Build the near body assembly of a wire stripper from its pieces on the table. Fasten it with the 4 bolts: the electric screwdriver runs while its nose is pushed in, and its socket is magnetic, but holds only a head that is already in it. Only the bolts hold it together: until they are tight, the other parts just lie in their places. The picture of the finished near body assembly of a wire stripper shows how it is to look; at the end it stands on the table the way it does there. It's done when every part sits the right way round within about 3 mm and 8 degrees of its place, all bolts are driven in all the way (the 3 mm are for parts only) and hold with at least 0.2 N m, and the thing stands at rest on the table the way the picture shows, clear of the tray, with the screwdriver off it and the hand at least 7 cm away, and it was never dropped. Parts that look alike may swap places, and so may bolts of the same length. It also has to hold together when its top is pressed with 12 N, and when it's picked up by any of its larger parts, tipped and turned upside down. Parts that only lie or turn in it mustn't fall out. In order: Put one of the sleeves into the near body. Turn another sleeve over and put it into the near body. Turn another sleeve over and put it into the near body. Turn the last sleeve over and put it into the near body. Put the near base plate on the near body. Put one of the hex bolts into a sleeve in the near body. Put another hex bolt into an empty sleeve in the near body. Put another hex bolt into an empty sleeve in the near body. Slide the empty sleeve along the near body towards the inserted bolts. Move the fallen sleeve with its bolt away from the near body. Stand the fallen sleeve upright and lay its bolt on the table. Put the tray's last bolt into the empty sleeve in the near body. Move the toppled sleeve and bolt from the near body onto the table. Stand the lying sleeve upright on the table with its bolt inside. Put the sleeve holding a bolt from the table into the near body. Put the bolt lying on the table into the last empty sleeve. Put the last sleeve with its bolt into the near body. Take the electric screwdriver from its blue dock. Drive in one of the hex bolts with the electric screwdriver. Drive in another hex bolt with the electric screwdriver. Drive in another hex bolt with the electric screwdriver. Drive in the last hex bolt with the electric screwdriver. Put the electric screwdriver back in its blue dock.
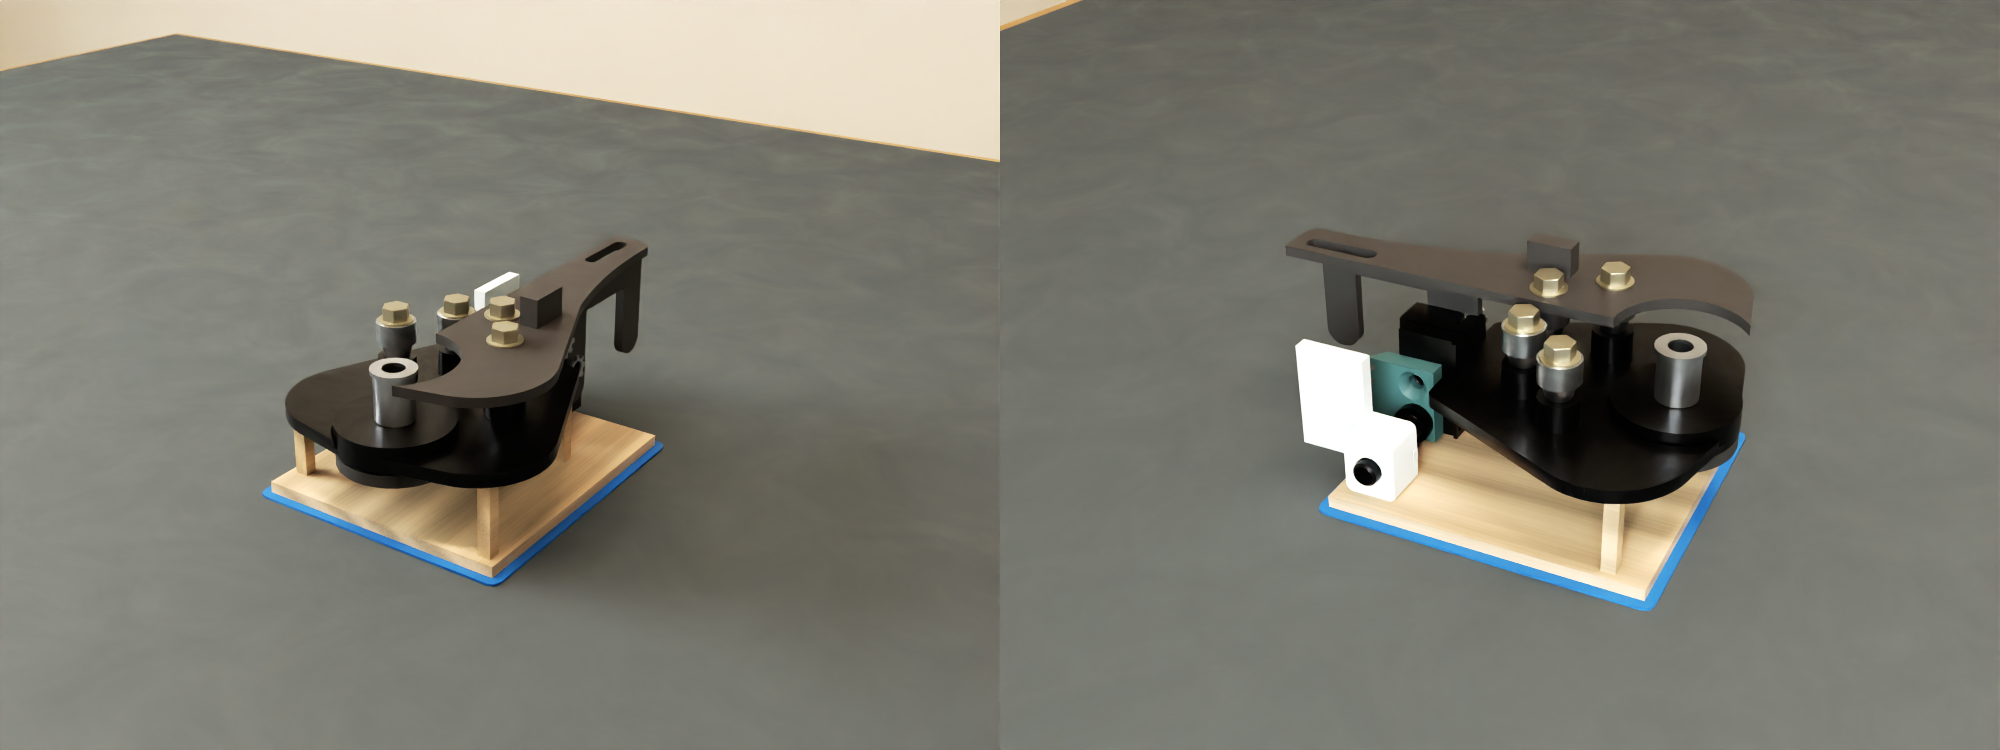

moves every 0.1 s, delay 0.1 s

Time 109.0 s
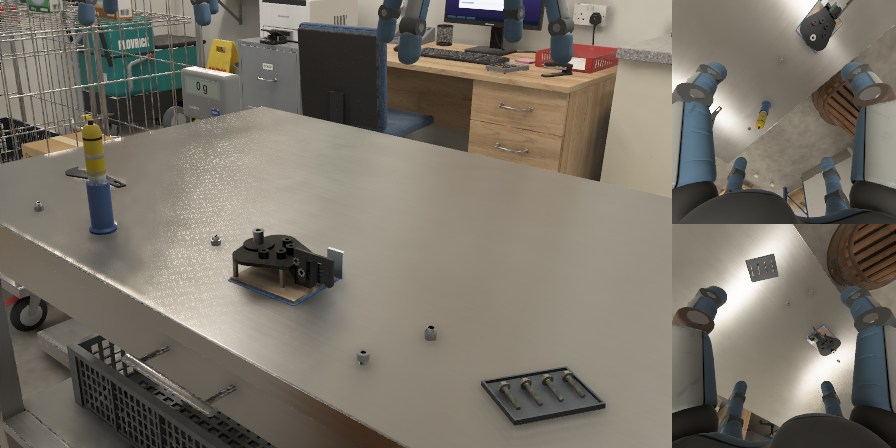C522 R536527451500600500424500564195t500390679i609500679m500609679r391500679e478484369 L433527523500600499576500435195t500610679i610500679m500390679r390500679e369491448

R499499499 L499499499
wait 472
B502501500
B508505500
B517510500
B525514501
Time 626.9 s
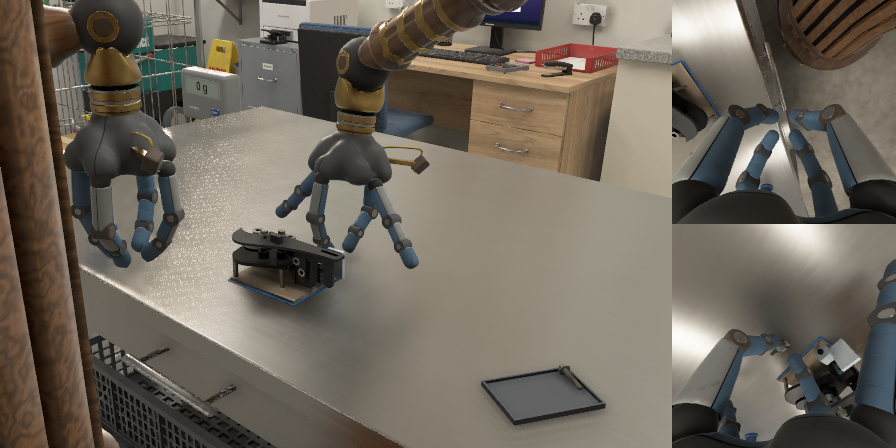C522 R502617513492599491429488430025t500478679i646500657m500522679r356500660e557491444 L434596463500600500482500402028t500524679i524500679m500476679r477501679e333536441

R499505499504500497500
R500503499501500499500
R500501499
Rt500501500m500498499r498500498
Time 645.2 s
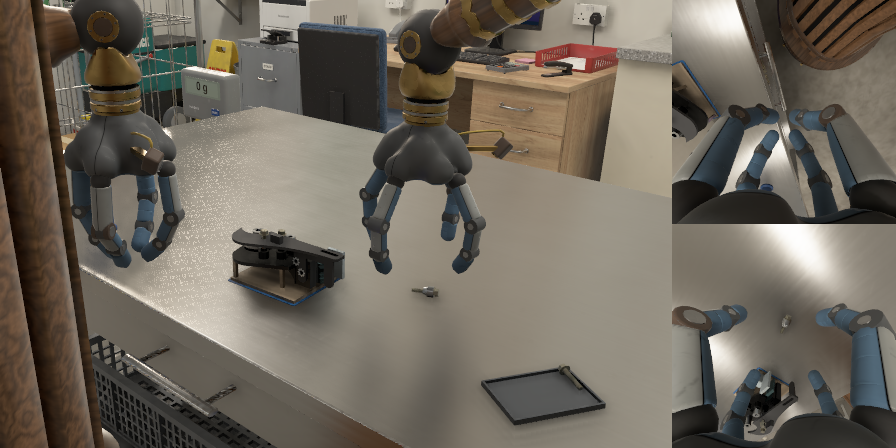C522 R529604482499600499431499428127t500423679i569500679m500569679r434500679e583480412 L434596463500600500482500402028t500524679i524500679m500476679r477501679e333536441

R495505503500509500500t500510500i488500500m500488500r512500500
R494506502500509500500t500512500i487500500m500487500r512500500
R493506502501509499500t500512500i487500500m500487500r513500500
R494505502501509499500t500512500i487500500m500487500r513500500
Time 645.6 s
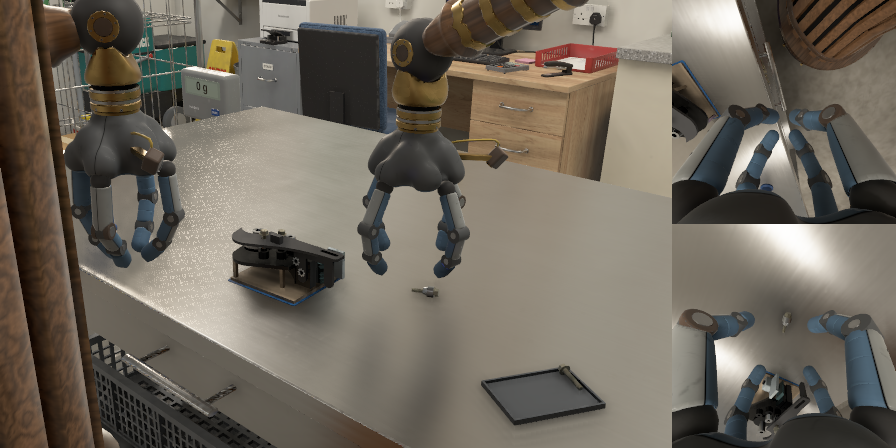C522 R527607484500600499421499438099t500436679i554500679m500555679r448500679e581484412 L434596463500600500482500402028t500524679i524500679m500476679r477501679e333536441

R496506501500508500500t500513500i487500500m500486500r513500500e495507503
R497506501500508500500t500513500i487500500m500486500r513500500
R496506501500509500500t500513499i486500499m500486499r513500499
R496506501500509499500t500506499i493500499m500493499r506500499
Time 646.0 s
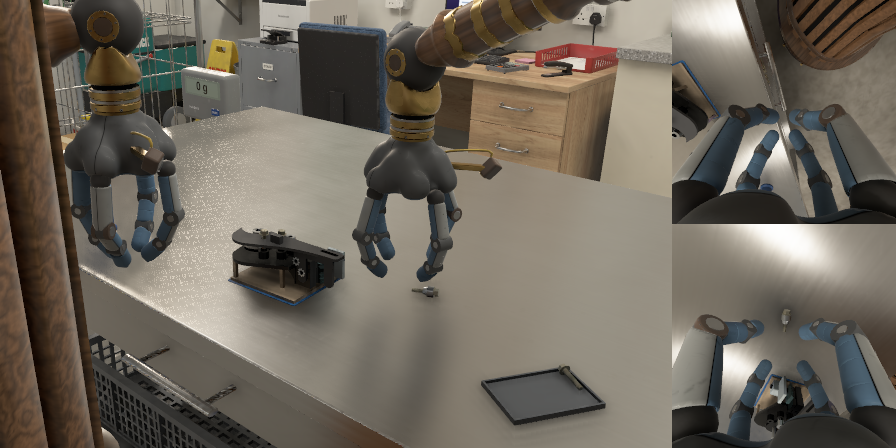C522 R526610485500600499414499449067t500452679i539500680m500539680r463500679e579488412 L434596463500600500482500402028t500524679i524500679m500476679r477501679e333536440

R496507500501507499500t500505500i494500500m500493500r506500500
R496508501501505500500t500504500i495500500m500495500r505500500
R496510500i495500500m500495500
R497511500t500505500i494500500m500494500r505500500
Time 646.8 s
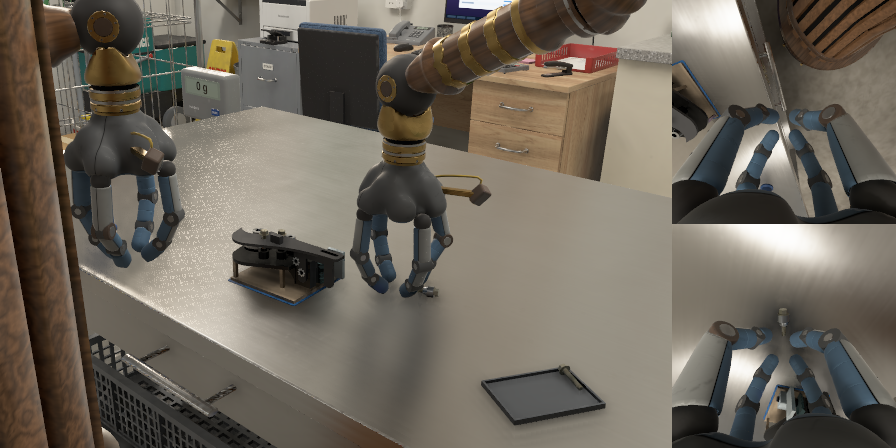C522 R524618485500600500409500458040t500465679i524500679m500524679r476500679e576494413 L434596463500600500482500402028t500524679i524500679m500476679r477501679e333536440

Rt500505500i494500500m500494500r505500500
Rt500505500m500495500r504500500
Rt500505500i495500500m500495500r504500500
R501499499t500505500i494500500m500494500r505500500
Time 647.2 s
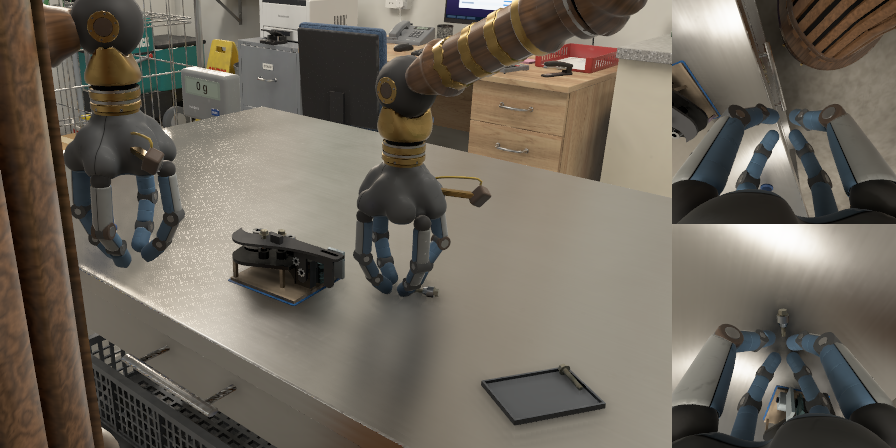C522 R524618485500600500409500458027t500471679i518500679m500518679r482500679e576494412 L434596463500600500482500402028t500524679i524500679m500476679r477501679e333536440

R503499499t500505500i494500500m500495500r505500500
R504499498t500505500i494500500m500494500r505500500
R503499498t500505500i494500499m500494499r505500500
R502499498t500505500i493500499m500494499r505500500
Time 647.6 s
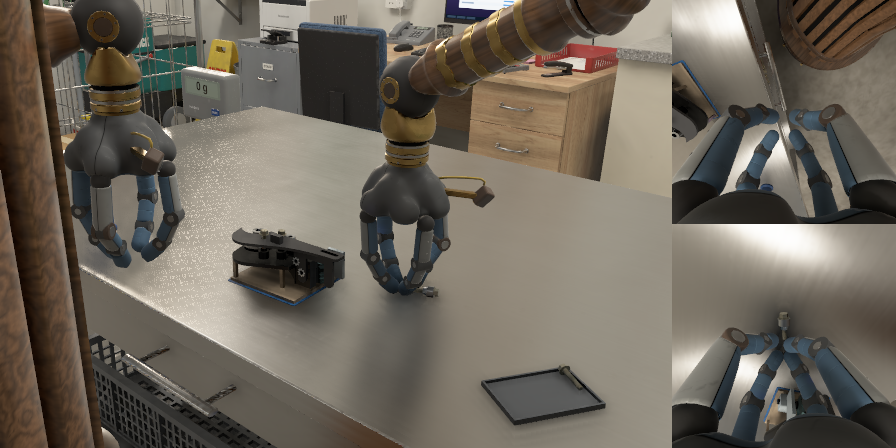C522 R526618485500600500409500458016t500477679i512500680m500512680r487500679e576493412 L434596463500600500482500402028t500524679i524500679m500476679r477501679e333536440

R502499499t500505500m500494499r506500500
R503498499t500505500r507501499
R503498498t500505500
R502499498t500505500
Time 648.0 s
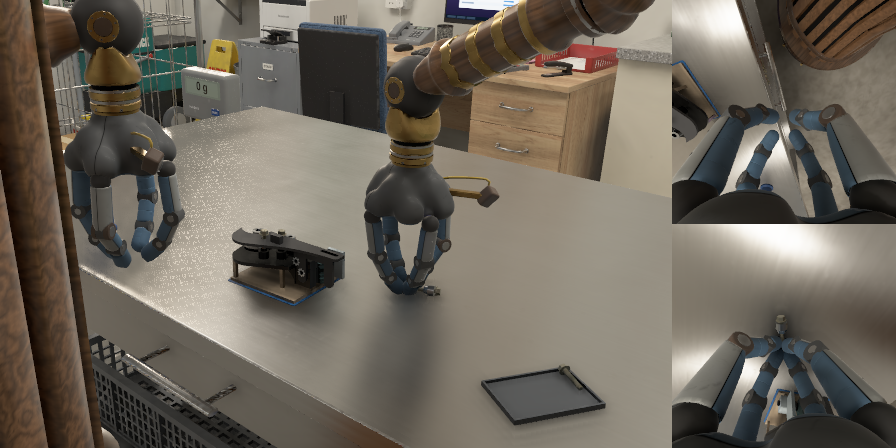C522 R527618485500600500409500458009t500483679i510499681m500511681r489499681e577493411 L434596463500600500482500402028t500524679i524500679m500476679r477501679e333536440

R502499498t500506500
R503499498t500506499
R502499498t500507499
R502500499t500505499m500493497
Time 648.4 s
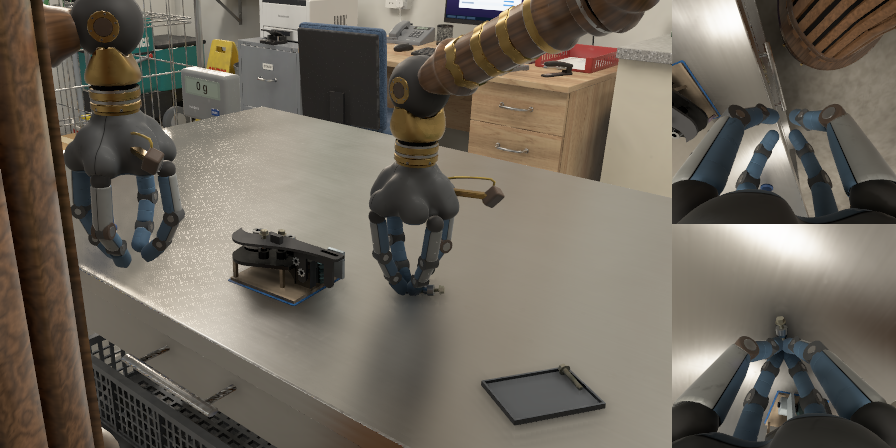C522 R528618484500600500409500458005t500487680i509499681m500512682r489500681e578493410 L434596463500600500482500402028t500524679i524500679m500476679r477501679e333536440

R502500499t500505497i492501496m500489495r510500495
R500499499t500505497
R496499500m500489494
R494499501t500506497
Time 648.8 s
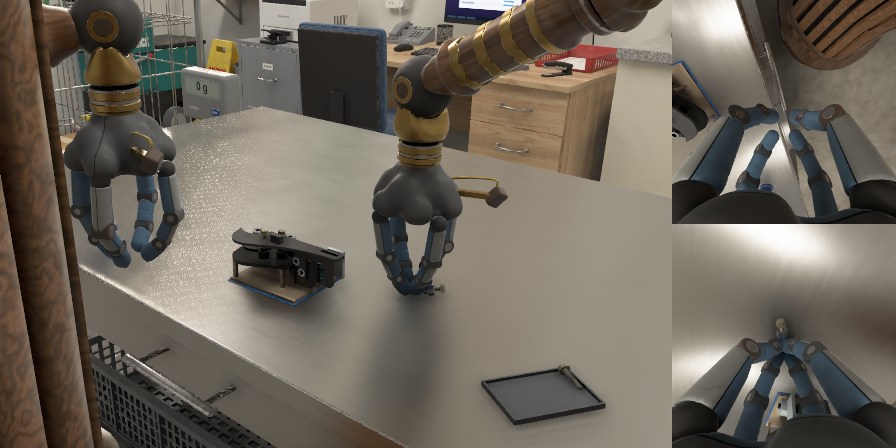C522 R529618484500600500409500458003t500488680i509498680m500511682r490500681e578493410 L434596463500600500482500402028t500524679i524500679m500476679r477501679e333536440

R494497501i492502496
R496489500
R498481499
R499478499
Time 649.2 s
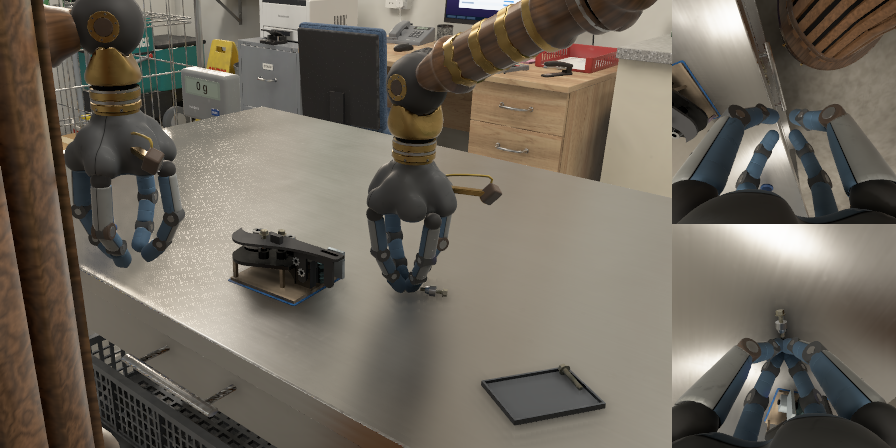C522 R527615485500600500409500458003t500488680i508498680m500511682r490500681e579491410 L434596463500600500482500402028t500524679i524500679m500476679r477501679e333536440

R499481499
R498489500
R499496500
hold
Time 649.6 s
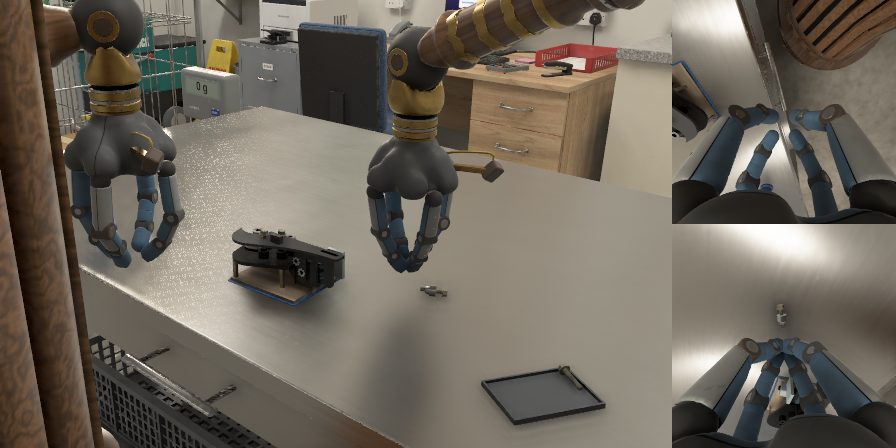C522 R527609485500600500409500458003t500488680i508498680m500511682r490500681e580488410 L434596463500600500482500402028t500524679i524500679m500476679r477501679e333536440

hold
hold
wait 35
R499503499500498499500
R499508499500495499500
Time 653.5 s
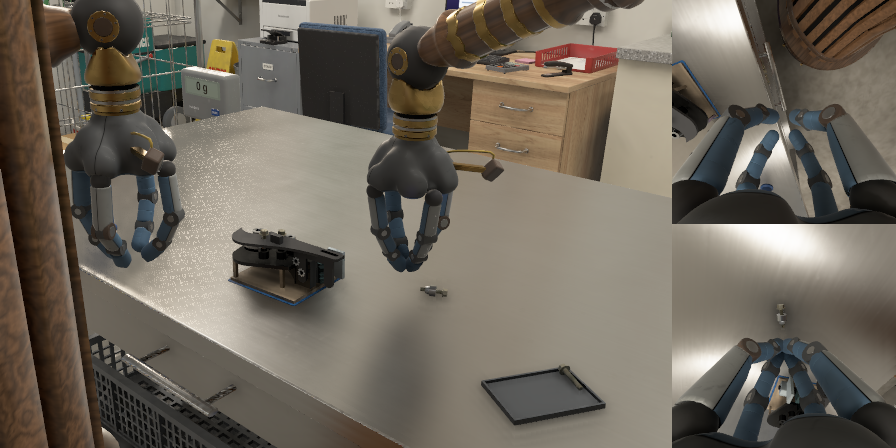C522 R527609485500600500409500458003t500488680i508498680m500511682r490500681e580488410 L434596463500600500482500402028t500524679i524500679m500476679r477501679e333536440

R499511499500494500500
R499511499500494500500
R498509499500496500500
R499508499
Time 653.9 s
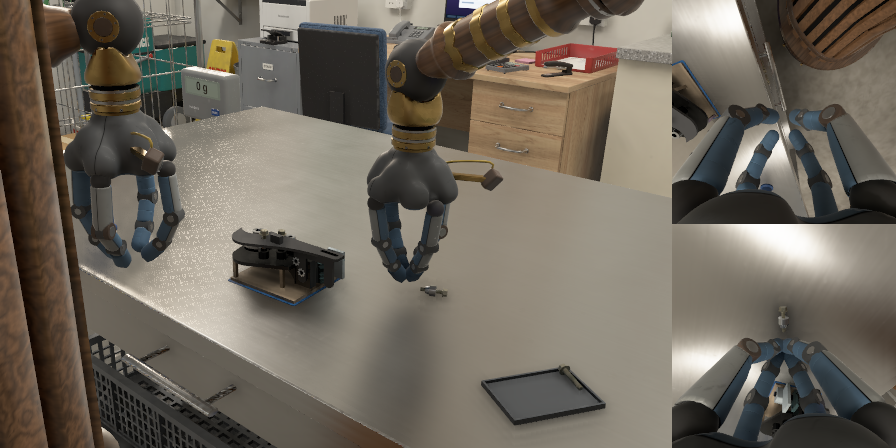C522 R527614485500600500414500450003t500488680i508498680m500511682r490500681e578490412 L434596463500600500482500402028t500524679i524500679m500476679r477501679e333536440

R500508499
R499507499
R500504500
R502500499
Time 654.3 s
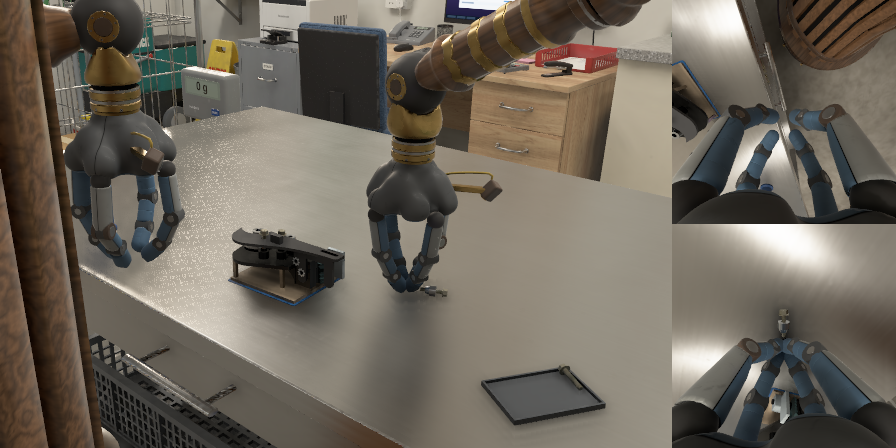C522 R527618484500600500414500449003t500488680i508498680m500511682r490500681e577492412 L434596463500600500482500402028t500524679i524500679m500476679r477501679e333536440

R502499499
R502499498
R502499498
R502499499
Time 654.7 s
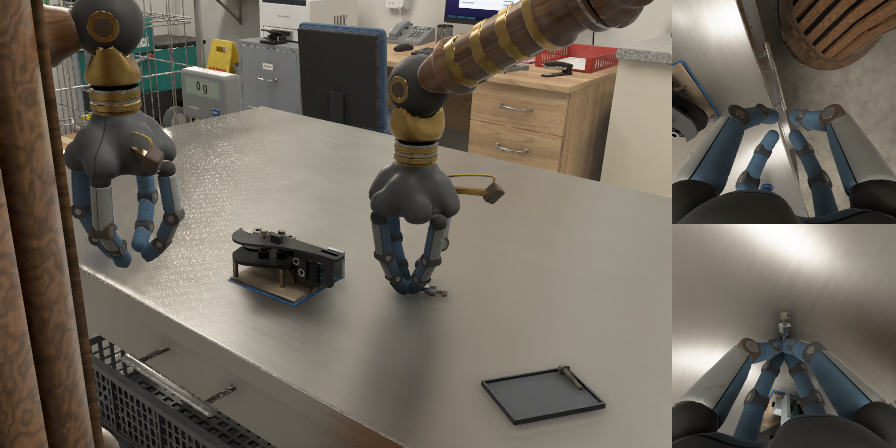C522 R528618484500600500414500449003t500488680i508498680m500511682r490500681e578491411 L434596463500600500482500402028t500524679i524500679m500476679r477501679e333536440

R502500499
R502500499
R502499498
R502499498
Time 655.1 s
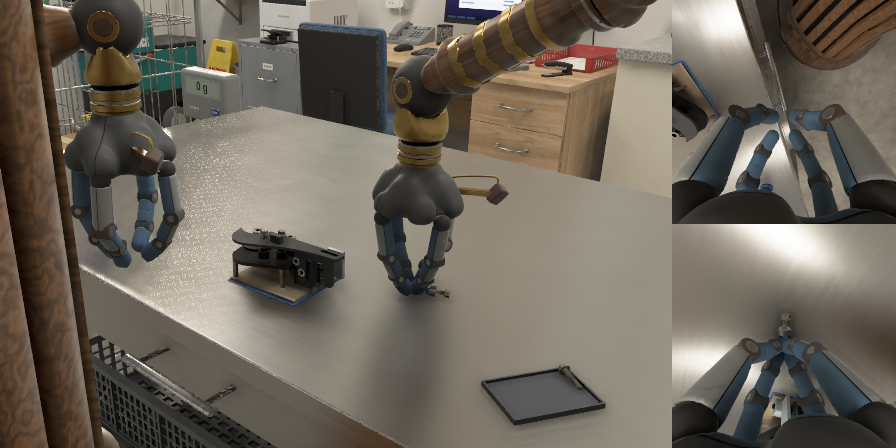C522 R530618484500600500414500449003t500488680i508498680m500511682r490500681e578491411 L434596463500600500482500402028t500524679i524500679m500476679r477501679e333536440

R502499498
R502499499
R502499499
R501499499
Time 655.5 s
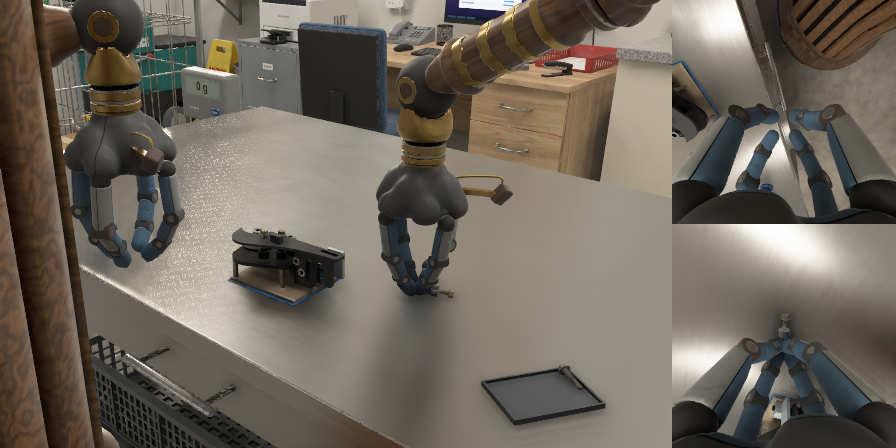C522 R531618484500600500414500449003t500488680i508498680m500511682r490500681e578491410 L434596463500600500482500402028t500524679i524500679m500476679r477501679e333536440

R499499499
R496498500
R494498500
R494498500
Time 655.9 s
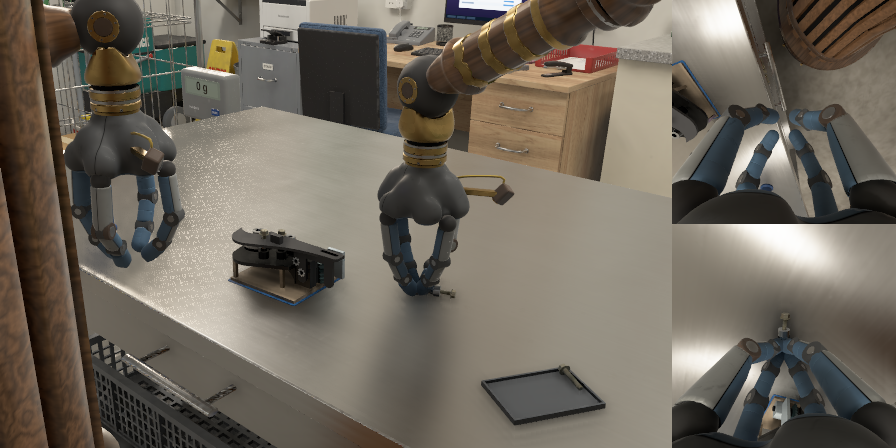C522 R531618484500600500414500449003t500488680i508498680m500511682r490500681e578491411 L434596463500600500482500402028t500524679i524500679m500476679r477501679e333536440

R496491500
R498482499e505489503
R500479499
R499481500
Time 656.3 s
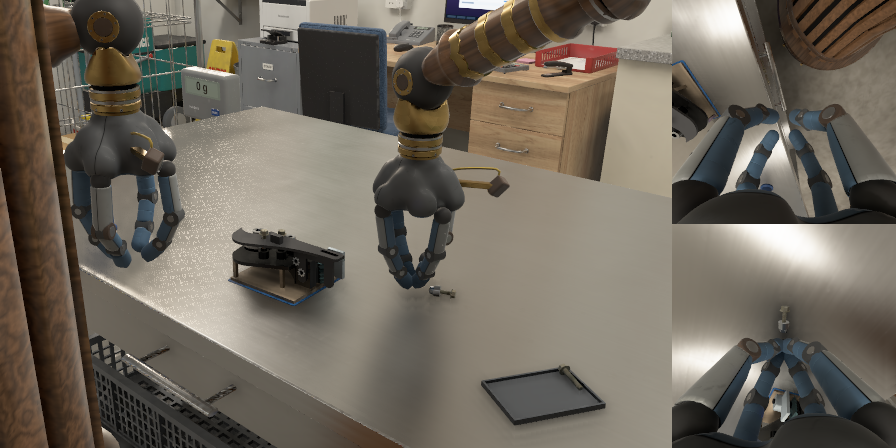C522 R529613484501600500414500449003t500488680i508498680m500511682r490500681e580487411 L434596463500600500482500402028t500524679i524500679m500476679r477501679e333536440

R499488501
hold
hold
hold
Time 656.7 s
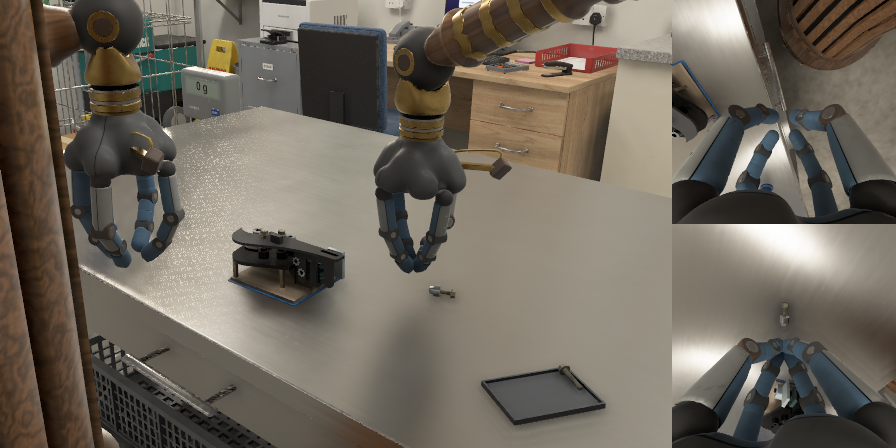C522 R529609484500600500414500449003t500488680i508498680m500511682r490500681e581486411 L434596463500600500482500402028t500524679i524500679m500476679r477501679e333536441

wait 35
R499498499500501500500t500507496i490502494m500487493r512500493
R499496499500507499500t500514492i480502487m500477486r522500486
R499493499499514498500t500518489i475502483m500471481r527500482
R499491498499517497500t500522486i470502478m500466476r533500477
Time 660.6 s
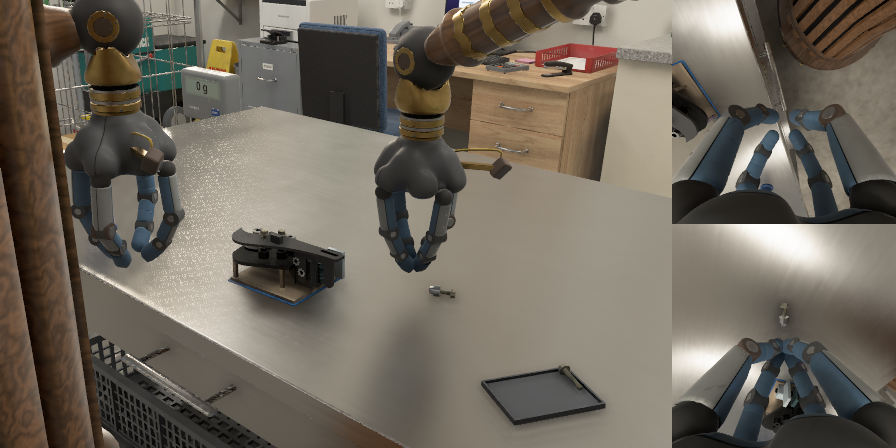C522 R530608484501600499410501456002t500489680i507498680m500511681r491500681e581487410 L434596463500600500482500402028t500524679i524500679m500476679r477501679e333536440

R500491498499518497500t500525483i465502473m500461471r537500471
R500492499499518497500i465502473m500461470r538500471
R501493498498518498500
R503493499498518498500t500519487i472502480m500468477r530500478
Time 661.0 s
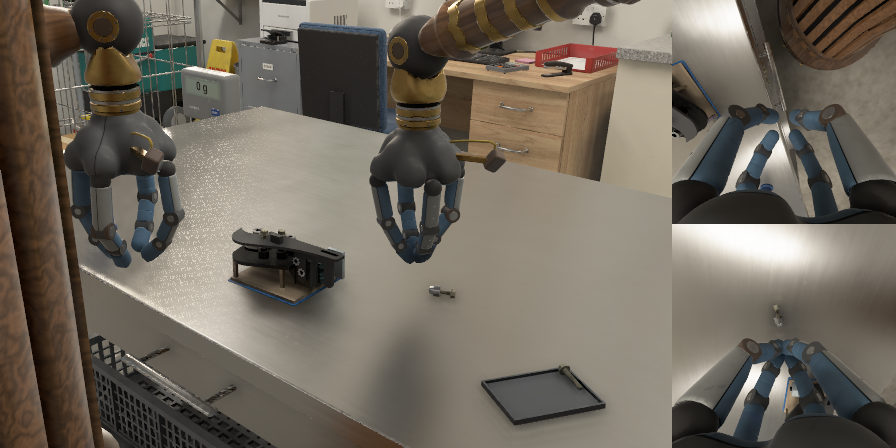C522 R530605484505600497402504482000t500490679i507498679m500510681r491500680e580489409 L434596463500600500482500402028t500524679i524500679m500476679r477501679e333536440

R503493499497518498500t500508495i489502492m500485490r513500491
R503494499497517499500t500499499i503502499m500499497r499500498
R504495499498517499500t500500499i503502500m500500498
R504494498498518498500t500498500i505501500m500501498r497500499
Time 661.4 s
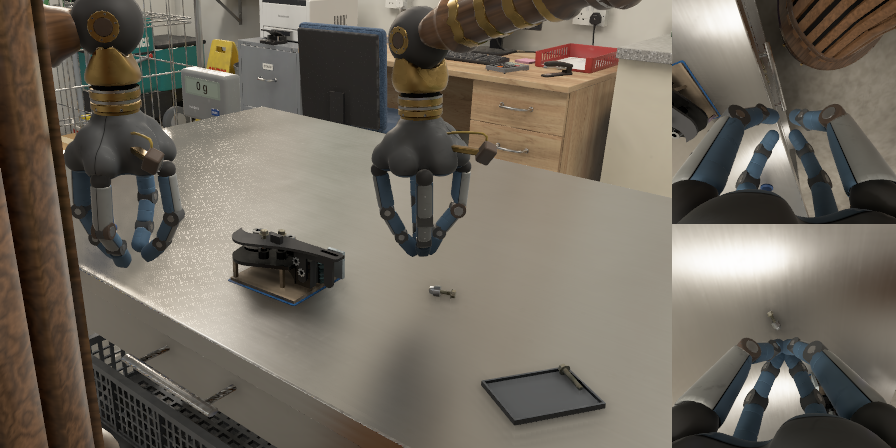C522 R532602484505600492401506509004t500488679i509499679m500512680r489500680e579491408 L434596463500600500482500402028t500524679i524500679m500476679r477501679e333536441

R504493498497518498500e498502503
R504494498497518498500
R505495499497517498500t500499500i502501500m500500499r499499500
R505495498497517499500
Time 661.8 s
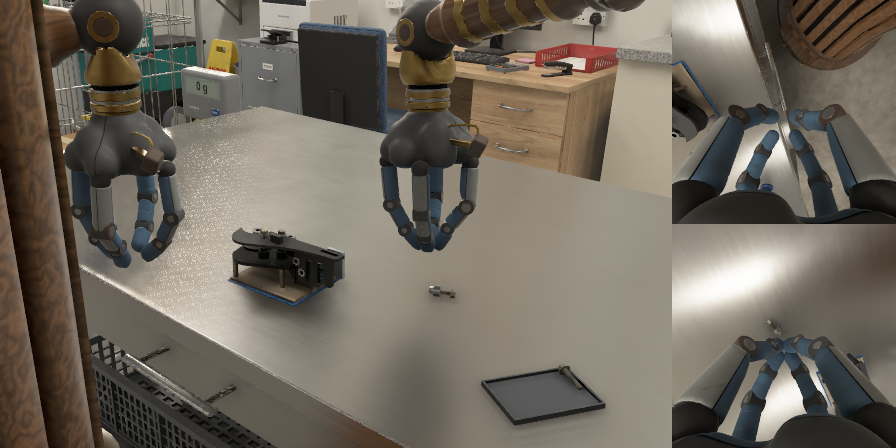C522 R535600483505599487407509536007t500487679i513499679m500513679r487501679e579493407 L434596463500600500482500402028t500524679i524500679m500476679r477501679e333536441

R505494498498518499500
R505493498498518498500
R504493498497518498500t500499500i501500500m500501500r499500500
R504493498497518500500
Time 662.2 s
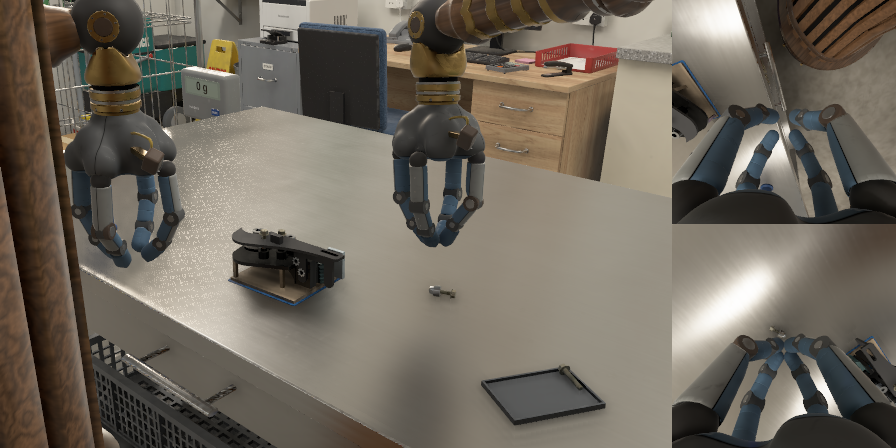C522 R537598482503598482420513559008t500486679i514500679m500514679r486500679e578495406 L434596463500600500482500402028t500524679i524500679m500476679r477501679e333536441

R505494497497517501500t500499500i502500500m500502500r498500500e500502497
R506494497498517500500t500499500i501500500r499500500
R506493496498518500500t500499500i501500500r499500500
R506493497497518501500t500499500i501500500
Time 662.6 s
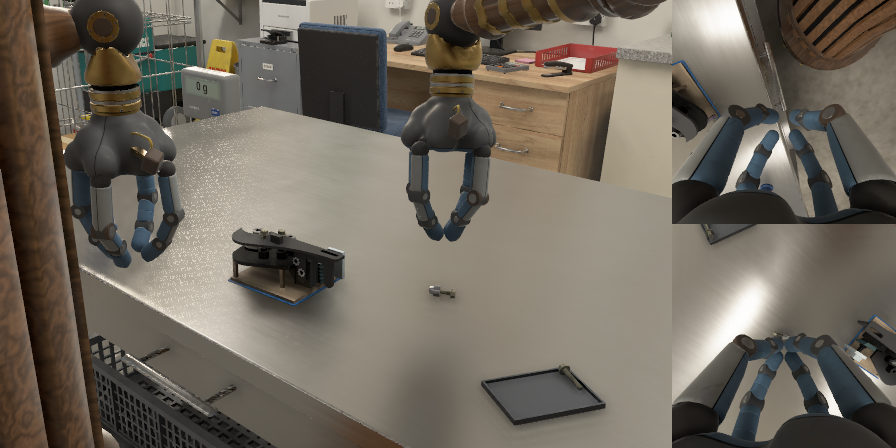C522 R539595481497598478439515578011t500485679i515500679m500515679r485500679e578497402 L434596463500600500482500402028t500524679i524500679m500476679r477501679e333536441

R506494497497517502500t500499500m500501500r499500500
R505495498497517501500t500499500i501500500
R505495498498518501500
R504495498498518501500
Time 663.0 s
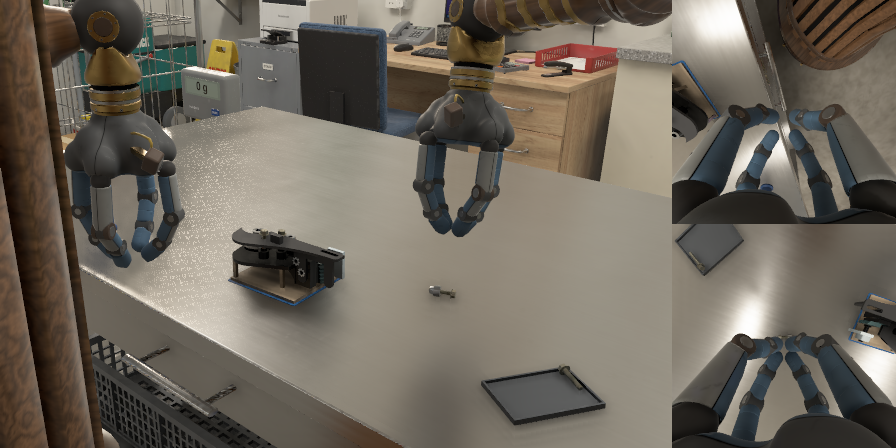C522 R542593480489596476462518591012t500484679i516500679m500516679r484500679e578499399 L434596463500600500482500402028t500524679i524500679m500476679r477501679e333536441

R504496497497518501500t500499500i501500500m500501500r498500500e499503495
R504498497497518501500
R506499498498518501500t500499500i501500500r499500500
R505499498498517501500
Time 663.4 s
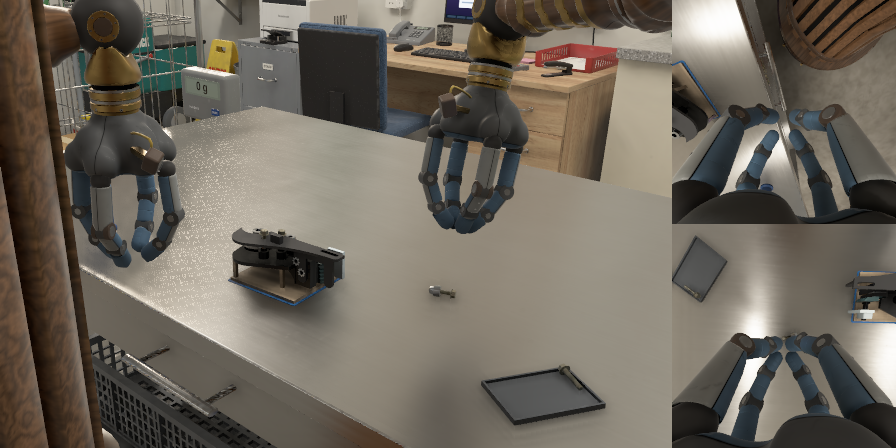C522 R544592480480595477489521597014t500483679i517500679m500517678r483500679e577501395 L434596463500600500482500402028t500524679i524500679m500476679r477501679e333536441

R504499497498517502500
R503501497499518502500
R504502497499518502500
R503503498500518503500e496508489
